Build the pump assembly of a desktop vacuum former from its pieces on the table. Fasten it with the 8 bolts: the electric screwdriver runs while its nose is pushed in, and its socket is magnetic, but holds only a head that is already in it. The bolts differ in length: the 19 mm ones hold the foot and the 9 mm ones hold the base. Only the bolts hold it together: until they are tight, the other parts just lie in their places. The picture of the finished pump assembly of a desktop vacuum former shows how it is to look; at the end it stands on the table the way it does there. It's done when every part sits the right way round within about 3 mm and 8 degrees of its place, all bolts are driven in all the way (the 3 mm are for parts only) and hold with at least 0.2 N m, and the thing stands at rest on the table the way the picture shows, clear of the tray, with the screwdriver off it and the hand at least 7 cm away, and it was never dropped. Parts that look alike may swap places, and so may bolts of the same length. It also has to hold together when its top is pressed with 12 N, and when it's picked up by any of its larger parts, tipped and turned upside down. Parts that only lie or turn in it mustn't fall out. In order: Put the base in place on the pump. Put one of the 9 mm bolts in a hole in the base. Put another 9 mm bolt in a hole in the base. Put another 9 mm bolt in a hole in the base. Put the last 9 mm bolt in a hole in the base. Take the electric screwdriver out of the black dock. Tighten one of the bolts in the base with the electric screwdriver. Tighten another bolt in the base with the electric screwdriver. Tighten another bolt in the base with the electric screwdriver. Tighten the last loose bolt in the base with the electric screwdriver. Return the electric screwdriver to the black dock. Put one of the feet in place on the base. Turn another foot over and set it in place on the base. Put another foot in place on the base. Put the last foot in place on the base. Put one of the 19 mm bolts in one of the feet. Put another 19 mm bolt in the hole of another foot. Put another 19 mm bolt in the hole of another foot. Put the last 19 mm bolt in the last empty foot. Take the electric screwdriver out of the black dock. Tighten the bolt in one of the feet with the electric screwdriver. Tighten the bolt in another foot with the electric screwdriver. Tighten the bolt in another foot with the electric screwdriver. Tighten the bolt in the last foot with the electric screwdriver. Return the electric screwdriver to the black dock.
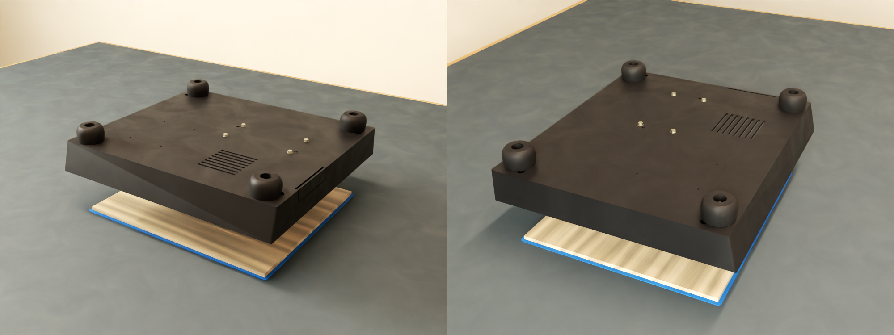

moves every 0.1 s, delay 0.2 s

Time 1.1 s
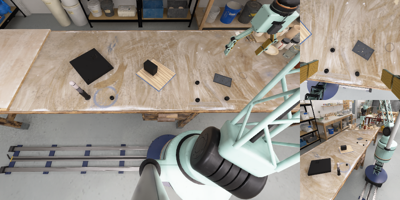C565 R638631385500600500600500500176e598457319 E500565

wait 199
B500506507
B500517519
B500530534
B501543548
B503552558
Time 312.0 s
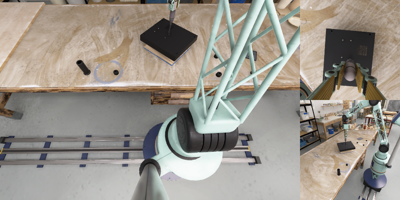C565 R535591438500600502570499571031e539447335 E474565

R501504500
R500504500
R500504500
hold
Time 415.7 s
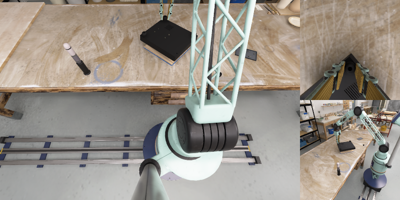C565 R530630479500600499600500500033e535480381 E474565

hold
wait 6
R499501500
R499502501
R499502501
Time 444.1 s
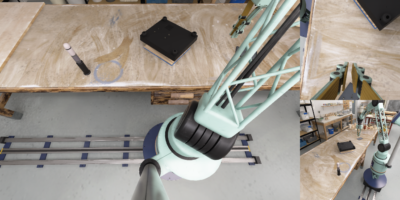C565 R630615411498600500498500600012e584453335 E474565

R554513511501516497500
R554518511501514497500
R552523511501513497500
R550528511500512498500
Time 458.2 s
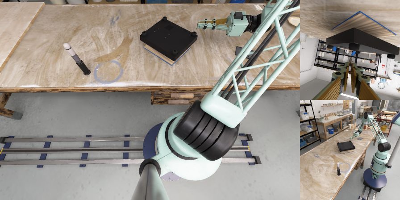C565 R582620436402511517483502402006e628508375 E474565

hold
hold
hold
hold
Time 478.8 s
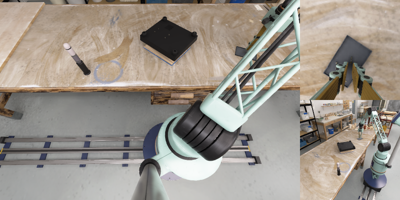C565 R685654422501600500498500600015e625489358 E474565

R500507501
R500504501
hold
hold
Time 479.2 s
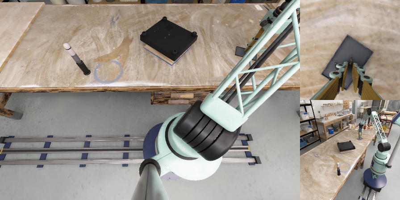C565 R685657423501600500496500600015e626491359 E474565

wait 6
R500502500501500500493
hold
R500503500
R500502501500500500497
hold
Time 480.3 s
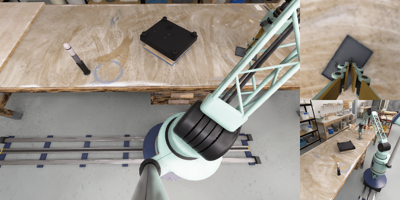C565 R685657423501600501496499600007e626491359 E474565

hold
R500502500
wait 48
R500498500
R499491500
R492483499499504501500
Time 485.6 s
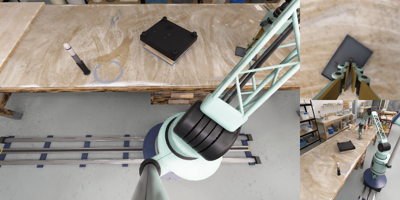C565 R685657423501600501496499600006e627491359 E474565

R481480496498510505500
R469482493496518510500
R460484491494525514500
R453487490492529517500
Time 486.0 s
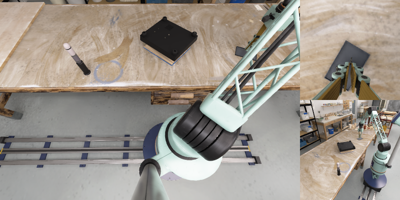C565 R680651422497600500505501600006e624487357 E474565

R449488488490531519500
R447488487489531520500
R447488488488531521500
R448488488487530521500
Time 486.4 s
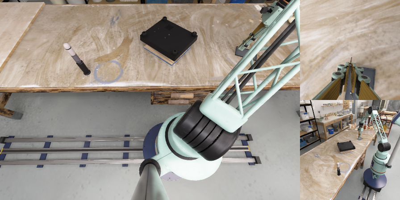C565 R660645417475597495544516588006e622485356 E474565

R448487489486530521500
R447485489485529521500
R445485487484528521500
R445486487483528520500
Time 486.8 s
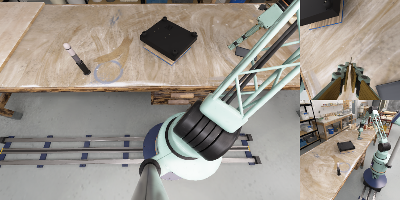C565 R638640413449586496570544557006e623485355 E474565

R447487488482527520500
R449487490480527520500
R450487490479526520500
R450486489478524520500
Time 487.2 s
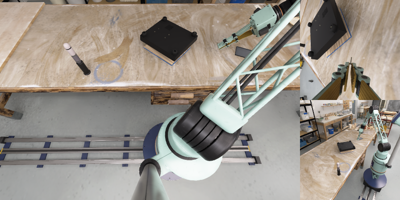C565 R616634408429570502570570514006e624483353 E474565

R451486488477523519500
R451487488476522519500
R451486488475521519500
R452487491474520520500
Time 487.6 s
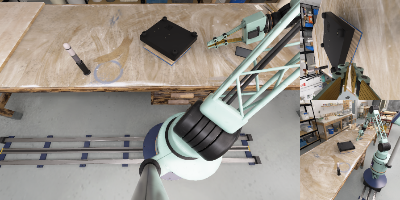C565 R595629403416553510547582467006e624483352 E474565

R453487491473519520500
R454489492472517520500
R455489490472516520500
R456489490472515519500
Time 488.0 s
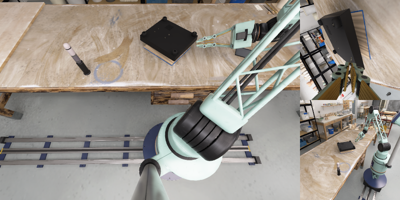C565 R575624399409535520512569429006e623483352 E474565

R456488489472513520500
R460490491472511519500
R468494493474509518500
R473497494480507514500
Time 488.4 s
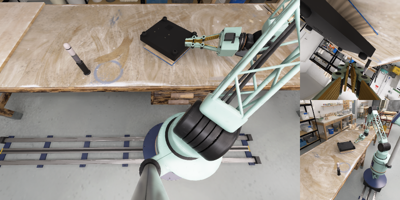C565 R556619395406520529479534408006e622485356 E474565

R476504495486505510500
R482509495492502506500
R492514498
R498513499
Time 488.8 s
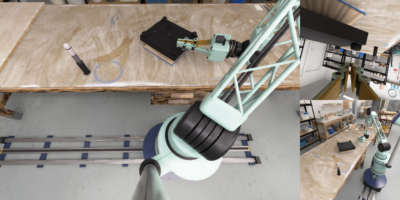C565 R545619393407512534466505406006e622490362 E474565

hold
hold
hold
hold
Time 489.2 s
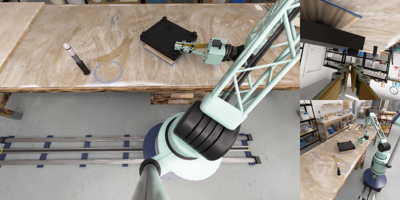C565 R544623393406510534466503406006e624496367 E474565

hold
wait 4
R500501500
R501504500500501501500
R501508499
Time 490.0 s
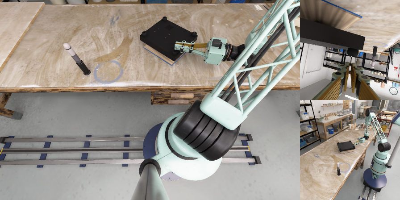C565 R544623393406511534467503406006e624496366 E474565

R501509499
R501508499
hold
hold
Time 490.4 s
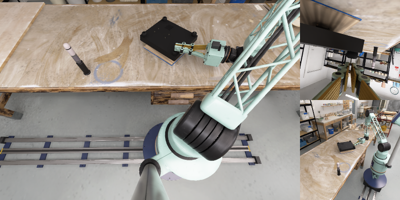C565 R544626392407510534466503406006e626499368 E474565

hold
hold
hold
hold
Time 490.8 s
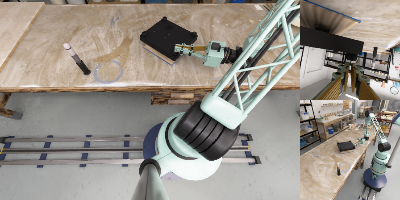C565 R544627392407510534466503406006e627500368 E474565

hold
hold
R500500500500501500500
hold
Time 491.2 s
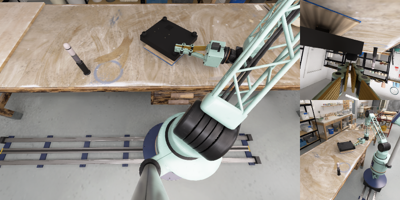C565 R544627392407510534466503406006e627500368 E474565

R499500501500499500500
R499499501
hold
hold
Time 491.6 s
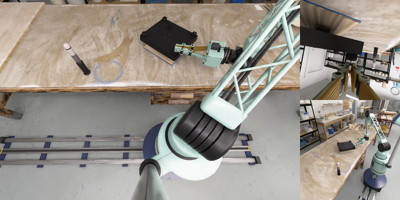C565 R544627392407510535465503406006e627500368 E474565

hold
hold
hold
hold
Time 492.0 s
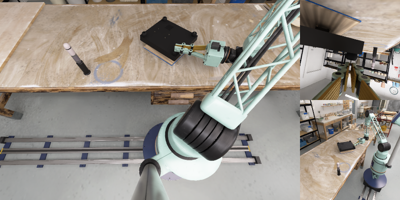C565 R544627392406510534466503406006e626500368 E474565

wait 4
R500501501
R500502501
hold
R500502500
hold
hold
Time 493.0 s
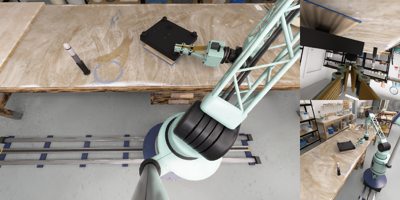C565 R544627393406510534466503406006e627500369 E474565

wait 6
R499501500500501500500
R498502500500502499500
hold
R499501500
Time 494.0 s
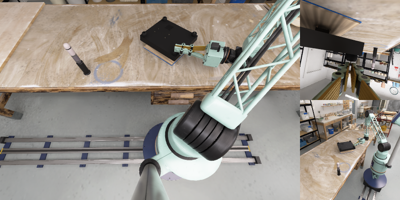C565 R544627393407510534466503406006e627501369 E474565

hold
R500500500
hold
hold
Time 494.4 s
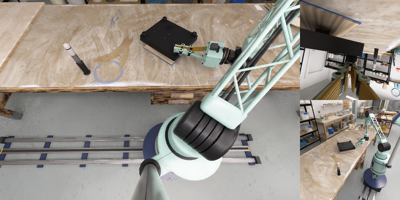C565 R544628393407511536465503407006e627501369 E474565

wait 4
R500500500500499500500
R501500500500497500500
hold
R501500500
hold
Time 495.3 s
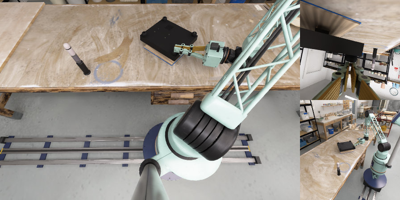C565 R544628393406511533467503406006e626501369 E474565

hold
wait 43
R500500500499500500510
hold
hold
